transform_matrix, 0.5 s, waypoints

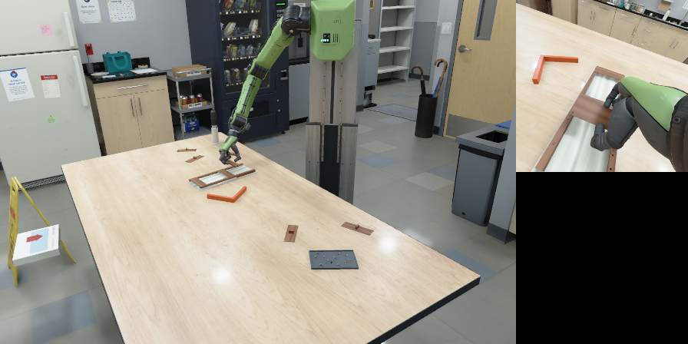R 202 -457 51, 20 26 -95, 76 -65 -2, 20, tips 17 23 106, 17 71 107, 6 45 65, -10 42 57. Base. Camera 1897 162 778, -88 -25 -40, -26 97 -4
matrix: 0.621 0.759 0.195 0.202 0.714 -0.650 0.260 -0.457 0.324 -0.022 -0.946 0.051; gripper: 0.020; thumb: 0.017 0.023 0.106; index: 0.017 0.071 0.107; middle: 0.006 0.045 0.065; ring: -0.010 0.042 0.057
base: 0.000 0.000 0.000

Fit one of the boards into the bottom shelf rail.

matrix: 0.601 0.775 0.195 0.213 0.733 -0.632 0.251 -0.450 0.318 -0.008 -0.948 0.053; gripper: 0.005; thumb: 0.017 0.026 0.105; index: 0.018 0.067 0.106
base: 0.000 0.000 0.002
